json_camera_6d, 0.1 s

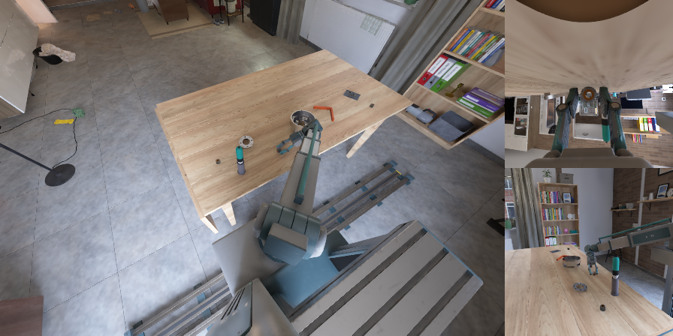R 175 -115 1036, -78 51 35, 31 81 -49, 36. Base. Camera 844, 0 -52 -85
{"arm": {"position": [0.175, -0.115, 1.036], "rotation": [0.540, 0.277, 0.795, 0.310, 0.813, -0.494], "gripper": 0.036}, "base": [0.000, 0.000, 0.000]}

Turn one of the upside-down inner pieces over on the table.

{"arm": {"position": [0.174, -0.116, 1.034], "rotation": [0.603, 0.233, 0.763, 0.310, 0.813, -0.493], "gripper": 0.036}, "base": [0.000, 0.000, 0.000]}
